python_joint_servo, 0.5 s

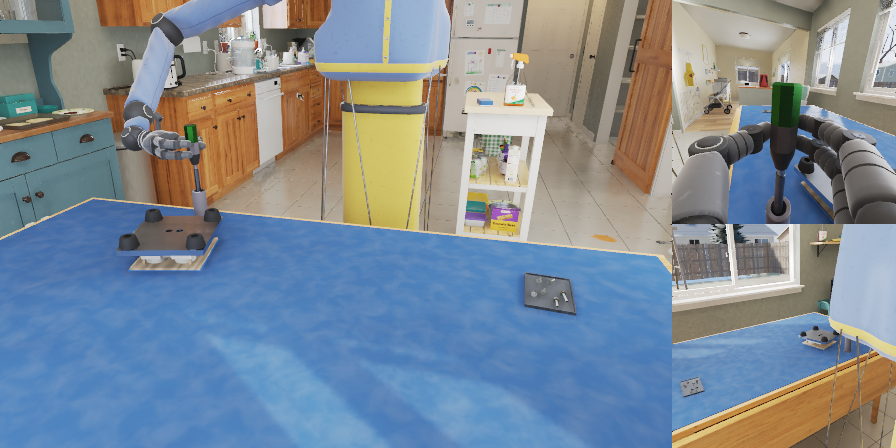R joints -10 73 -29 97 -5 61 134, 563 -419 223, 31 95 2, 95 -31 0, 26, tips 0 -25 176, 15 24 177, -15 23 177. Torso joints 868. Base. Camera 1711 310 522, -89 -25 -38, -27 96 0
arm.servo_j([-0.168, 1.278, -0.500, 1.701, -0.081, 1.061, 2.344])
arm.gripper.move(0.026)
arm.move_thumb(0.000, -0.025, 0.176)
arm.move_index(0.015, 0.024, 0.177)
arm.move_middle(-0.015, 0.023, 0.177)
torso.move(0.868)
base.move(0.000, 0.000, 0.000)

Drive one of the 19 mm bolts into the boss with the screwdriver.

arm.servo_j([-0.129, 1.258, -0.498, 1.826, -0.107, 0.918, 2.364])
arm.gripper.move(0.011)
arm.move_thumb(0.000, 0.004, 0.163)
arm.move_index(0.015, 0.002, 0.169)
arm.move_middle(-0.015, 0.002, 0.169)
torso.move(0.867)
base.move(0.000, 0.000, 0.001)
